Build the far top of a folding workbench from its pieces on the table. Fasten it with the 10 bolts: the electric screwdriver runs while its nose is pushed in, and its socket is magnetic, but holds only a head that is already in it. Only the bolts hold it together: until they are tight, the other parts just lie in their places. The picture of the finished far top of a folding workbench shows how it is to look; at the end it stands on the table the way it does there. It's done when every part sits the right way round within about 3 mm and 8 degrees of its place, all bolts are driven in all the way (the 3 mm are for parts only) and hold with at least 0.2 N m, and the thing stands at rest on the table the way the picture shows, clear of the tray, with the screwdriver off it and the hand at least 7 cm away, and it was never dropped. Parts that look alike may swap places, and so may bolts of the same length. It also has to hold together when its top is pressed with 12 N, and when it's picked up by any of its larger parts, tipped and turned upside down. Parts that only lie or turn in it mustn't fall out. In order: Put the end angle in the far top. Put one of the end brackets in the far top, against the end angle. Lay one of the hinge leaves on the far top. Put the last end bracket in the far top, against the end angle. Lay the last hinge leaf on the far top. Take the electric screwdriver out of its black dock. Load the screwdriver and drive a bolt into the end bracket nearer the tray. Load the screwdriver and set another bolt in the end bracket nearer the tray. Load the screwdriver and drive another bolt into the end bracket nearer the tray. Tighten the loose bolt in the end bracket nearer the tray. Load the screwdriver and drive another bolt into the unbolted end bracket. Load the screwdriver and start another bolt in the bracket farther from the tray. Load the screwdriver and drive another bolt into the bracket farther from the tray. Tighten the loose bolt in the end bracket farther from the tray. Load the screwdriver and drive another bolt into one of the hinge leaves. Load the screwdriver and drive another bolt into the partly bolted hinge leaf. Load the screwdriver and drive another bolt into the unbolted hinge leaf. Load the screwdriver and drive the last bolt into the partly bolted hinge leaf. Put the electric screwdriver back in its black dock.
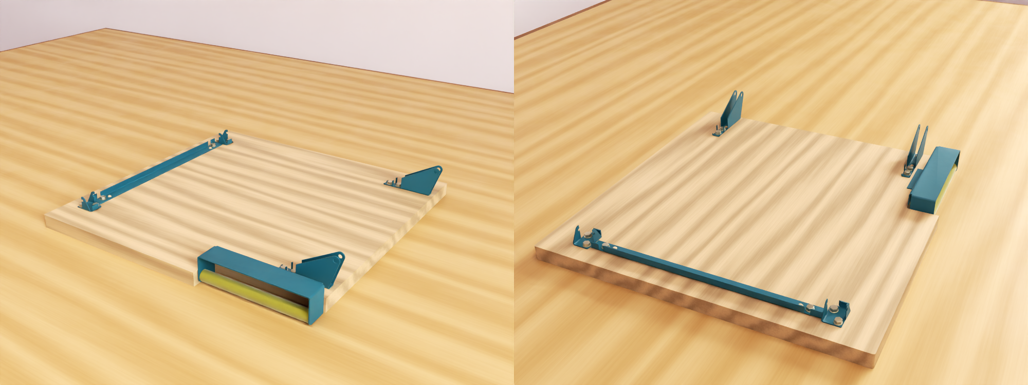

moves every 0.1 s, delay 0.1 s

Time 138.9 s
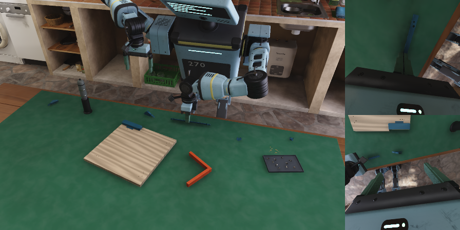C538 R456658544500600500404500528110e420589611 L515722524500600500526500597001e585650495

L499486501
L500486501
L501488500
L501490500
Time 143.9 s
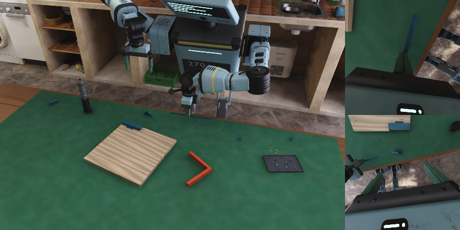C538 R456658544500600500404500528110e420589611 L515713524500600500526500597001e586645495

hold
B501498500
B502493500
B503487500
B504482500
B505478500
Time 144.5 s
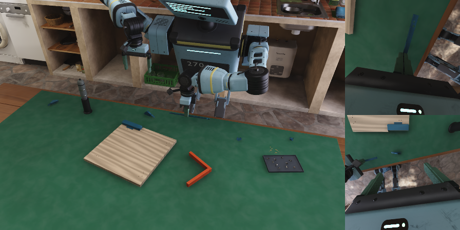C538 R453658544500600500404500528110e417589611 L513713524500600500526500597001e583645495

B507474501
B508471501
B508468500
B508466500
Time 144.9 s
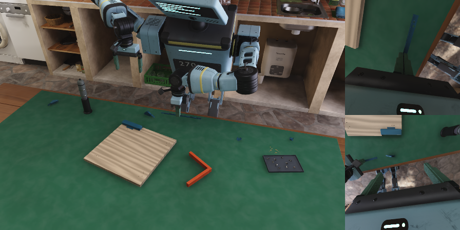C538 R442658544500600500404500528110e406589611 L501713524500600500525500597001e571645495

B509465501
B509464501
B509465500
B508466500
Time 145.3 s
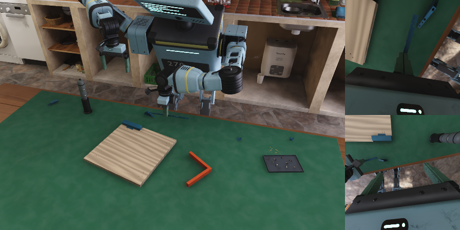C538 R426658545500600500404500527110e390589612 L485713525500600500525500597001e556645496

B508468501
B507471501
B506475500
B506479500
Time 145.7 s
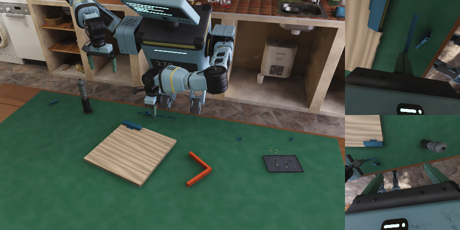C538 R411658545500600500404500527110e375589612 L470713525500600500525500597001e541645496

B505483500
B503488500
B501493500
hold
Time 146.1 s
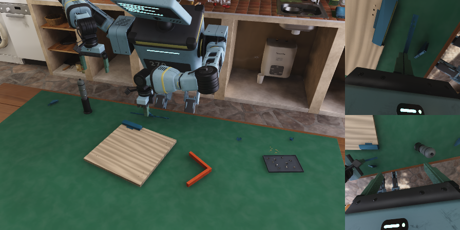C538 R402658545500600500404500527110e367589612 L462713525500600500525500597001e533645496

hold
hold
hold
hold
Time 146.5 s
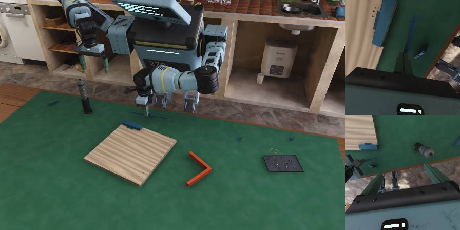C538 R402658545500600500404500527110e366589612 L462713525500600500525500597001e532645497

hold
hold
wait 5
L500499500
L500497499
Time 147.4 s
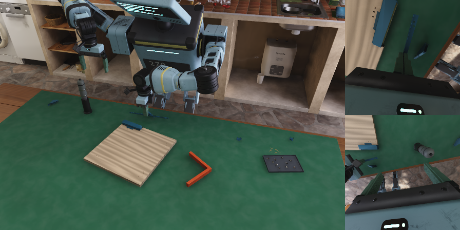C538 R402658545500600500404500527110e366589612 L462713525500600500525500597001e532645497

L500496497500499500500
L501497494500497500500
L503498490500495500500
L504499486500492500500
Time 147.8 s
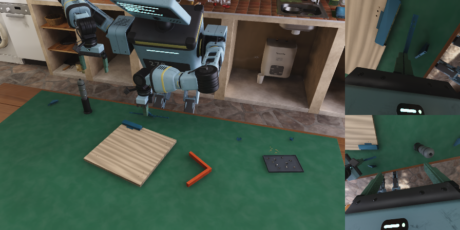C538 R402658545500600500404500527110e366589612 L462711524500600500522500597001e533644496

L505500481500490500500
L506500476500487501500
L506501471501485501500
L506501468501483501500
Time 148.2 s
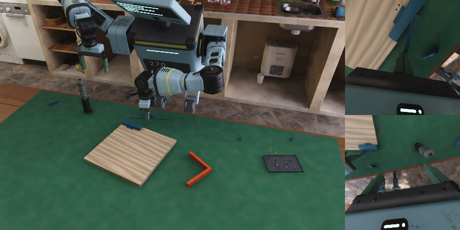C538 R402658545500600500404500527110e366589612 L465711514499600500505500600001e538644495

L507501466500482500500
L507500465500482500500
L506501464501482501500
L506501463501481501500
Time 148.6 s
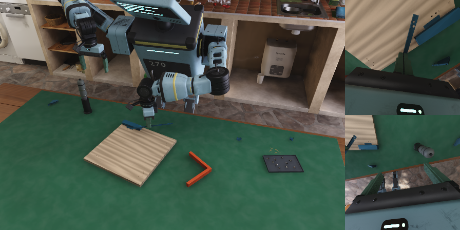C538 R402658545500600500404500527110e366589612 L468711499498600501477499597001e544645495

L507501463500481500500
L508501463500482500500
L507501465501482501500e504499500
L507500466501482501500
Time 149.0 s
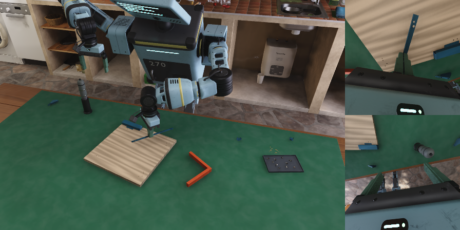C538 R402658545500600500404500527110e366589612 L471712482497600502451497587001e548646494

L506499466500482500500
L505498467500482500500
L505498469501483500500
L506500472501485500500
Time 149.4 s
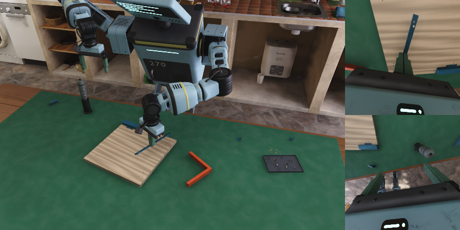C538 R402658545500600500404500527110e366589612 L474711467496600502429496570001e547646495

L506501475500487500500
L505501478500488501500
L504503482500490501500
L504505487500493500500
